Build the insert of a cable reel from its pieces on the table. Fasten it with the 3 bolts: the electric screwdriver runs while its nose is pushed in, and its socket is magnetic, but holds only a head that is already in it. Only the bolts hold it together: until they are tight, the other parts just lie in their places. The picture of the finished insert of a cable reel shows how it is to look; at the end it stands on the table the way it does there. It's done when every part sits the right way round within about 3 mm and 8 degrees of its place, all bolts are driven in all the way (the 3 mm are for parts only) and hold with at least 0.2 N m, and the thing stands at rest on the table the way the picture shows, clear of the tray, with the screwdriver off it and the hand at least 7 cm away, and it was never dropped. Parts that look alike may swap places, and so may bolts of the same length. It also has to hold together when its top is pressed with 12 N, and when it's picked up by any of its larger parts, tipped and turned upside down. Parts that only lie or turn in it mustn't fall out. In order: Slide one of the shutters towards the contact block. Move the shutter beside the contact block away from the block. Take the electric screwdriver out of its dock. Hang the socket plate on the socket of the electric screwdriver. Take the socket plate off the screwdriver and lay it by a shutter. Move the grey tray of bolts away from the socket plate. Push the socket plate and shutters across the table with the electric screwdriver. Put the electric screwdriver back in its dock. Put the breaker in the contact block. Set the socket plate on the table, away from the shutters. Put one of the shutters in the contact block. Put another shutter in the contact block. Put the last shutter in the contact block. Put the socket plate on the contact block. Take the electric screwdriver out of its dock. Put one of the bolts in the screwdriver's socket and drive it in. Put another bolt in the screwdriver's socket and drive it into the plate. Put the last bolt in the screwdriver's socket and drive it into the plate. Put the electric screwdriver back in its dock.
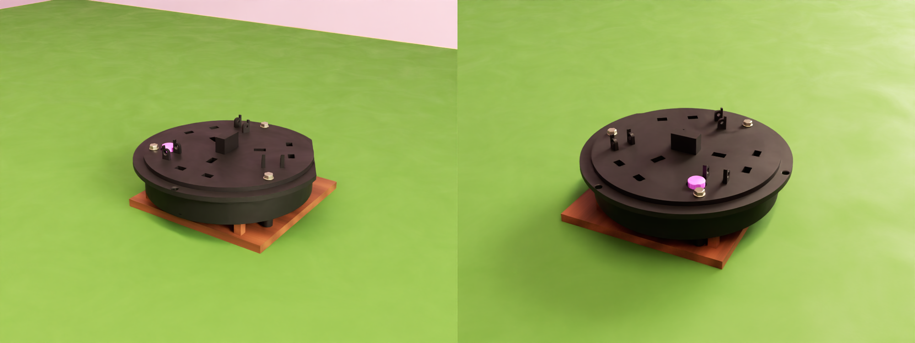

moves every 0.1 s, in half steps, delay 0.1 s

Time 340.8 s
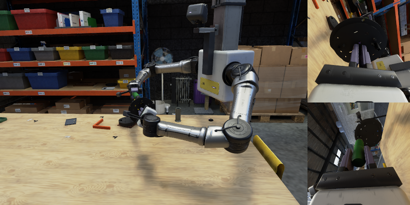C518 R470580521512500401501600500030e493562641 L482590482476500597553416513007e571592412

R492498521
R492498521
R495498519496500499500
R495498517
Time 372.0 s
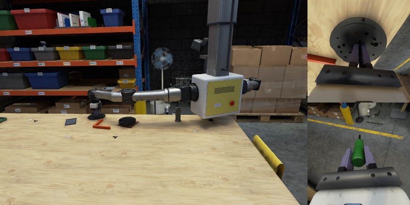C518 R635616751467544583593501537030e723605675 L382648616500600500511500599007e454598578

L500504500
L500502500
L500502500
hold
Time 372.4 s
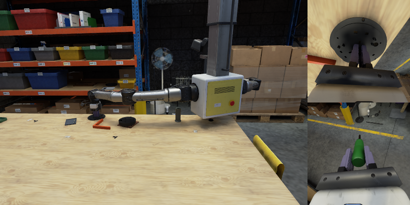C518 R635616751467544583593501537030e723605675 L382649616500600500511500599007e454599578

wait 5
L499500502500500500515
hold
hold
hold
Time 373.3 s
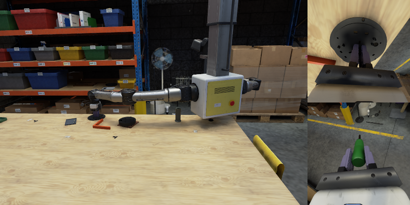C518 R635616751467544583593501537030e723605675 L382649616500600500511500599010e454599578

hold
hold
hold
L500496500
L500492500
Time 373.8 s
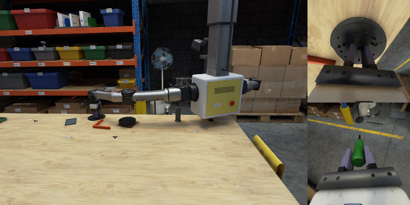C518 R635616751467544583593501537030e723605675 L382649616500600500511500599022e454599578

L500486500
L502480499
L506472500
L508468500
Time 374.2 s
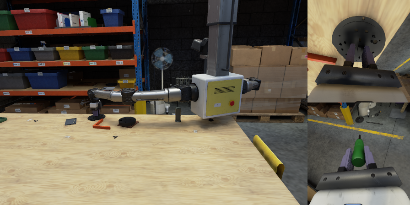C518 R635616751467544583593501537030e723605675 L382645616499600500511500599022e454597576

L510468501
L510472501
L510478501
L506486500
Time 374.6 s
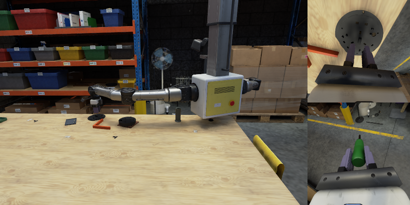C518 R635616751467544583593501537030e723605674 L384639616499600500511500599022e454595572

hold
hold
hold
hold
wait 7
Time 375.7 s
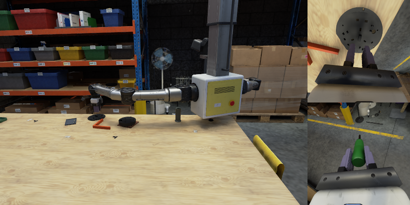C518 R635616751467544583593501537030e723605675 L384638616500600500511500599022e454595572

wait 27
B496501500
B485506498
B470513497
B458518496
B454520495
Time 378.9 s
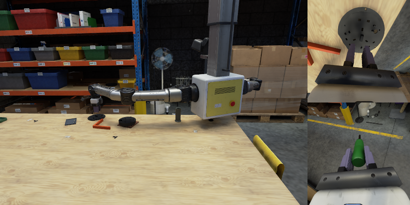C518 R636615743467544584593501537030e722605662 L384638610500600500512500599022e452595562

B457518495
B466513496
B482507498
hold
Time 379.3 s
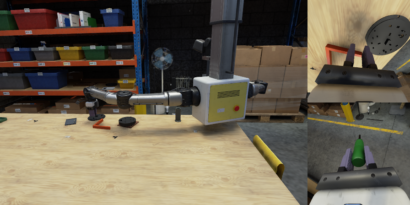C518 R636617722468545584594501535030e722605645 L382638591500600499513501599022e451595547

hold
hold
hold
hold
